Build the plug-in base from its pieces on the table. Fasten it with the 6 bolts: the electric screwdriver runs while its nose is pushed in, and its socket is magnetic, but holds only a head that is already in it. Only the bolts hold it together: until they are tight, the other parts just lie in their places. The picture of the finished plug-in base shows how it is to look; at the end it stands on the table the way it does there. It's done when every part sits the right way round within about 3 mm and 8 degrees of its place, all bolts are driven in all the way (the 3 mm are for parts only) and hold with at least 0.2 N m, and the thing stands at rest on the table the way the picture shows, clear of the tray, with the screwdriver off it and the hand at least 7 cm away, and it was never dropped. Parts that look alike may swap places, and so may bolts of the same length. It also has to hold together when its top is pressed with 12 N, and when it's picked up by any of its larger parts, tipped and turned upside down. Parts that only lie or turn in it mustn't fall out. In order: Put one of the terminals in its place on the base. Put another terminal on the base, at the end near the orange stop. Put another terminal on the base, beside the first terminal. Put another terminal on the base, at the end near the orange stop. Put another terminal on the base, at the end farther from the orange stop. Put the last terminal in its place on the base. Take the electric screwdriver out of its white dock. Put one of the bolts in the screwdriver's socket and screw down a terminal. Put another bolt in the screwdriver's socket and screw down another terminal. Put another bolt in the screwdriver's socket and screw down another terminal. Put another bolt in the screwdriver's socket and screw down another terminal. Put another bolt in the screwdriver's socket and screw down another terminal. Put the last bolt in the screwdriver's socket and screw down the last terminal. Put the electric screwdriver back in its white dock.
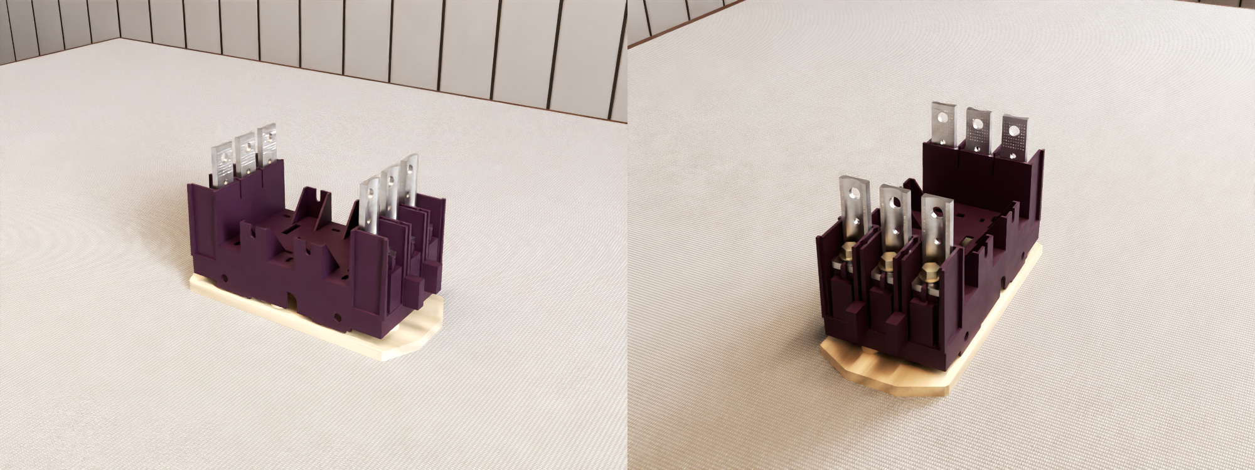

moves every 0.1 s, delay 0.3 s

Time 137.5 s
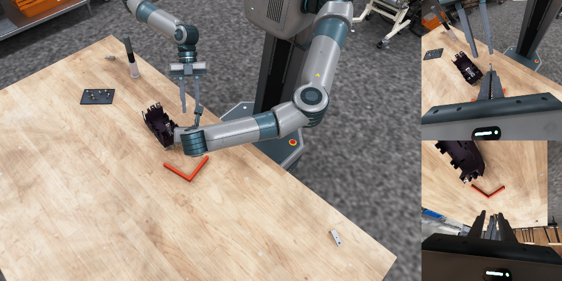C554 R487718440505574433600500507036e430668551 L490724427496569573600502503004e575666401

R501499501
hold
hold
hold
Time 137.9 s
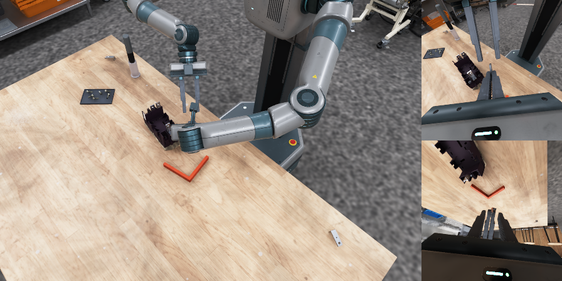C554 R487718440505574433600500507036e430668551 L487726433495567574600500507004e573668402

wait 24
R501501499
R501503497500501500500
R502506494499501500500
R502508492
R502509491
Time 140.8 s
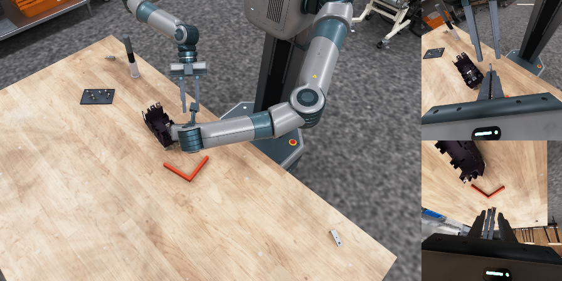C554 R487718440505574433600500507036e430668551 L487727433495567574600500507004e573668402

R502509491
R501508492
R501506494
R501504497
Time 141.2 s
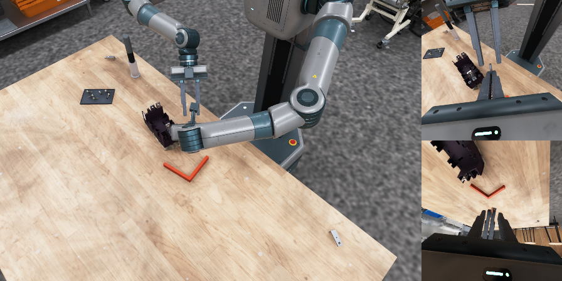C554 R487720437504574433600500506036e431671549 L487727433495567574600500507004e573668402

hold
hold
hold
R501499501500500500464
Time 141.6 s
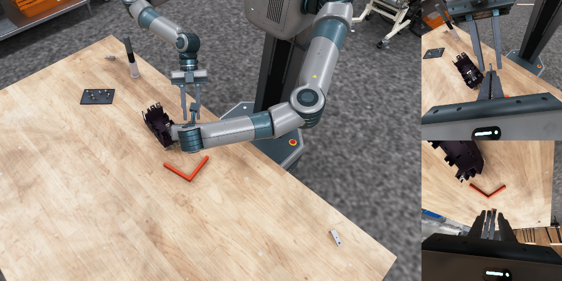C554 R487723435504574433600500506036e432672547 L487727433495567574600500507004e573668402

hold
hold
hold
R501499501500500500500
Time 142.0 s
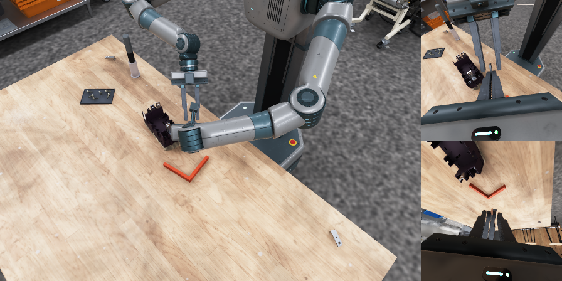C554 R487723435504574433600500506016e433672547 L487727433495567574600500507004e573668402

hold
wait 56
L500499501500500500540
L500499501500500500540
L500499501500500500540
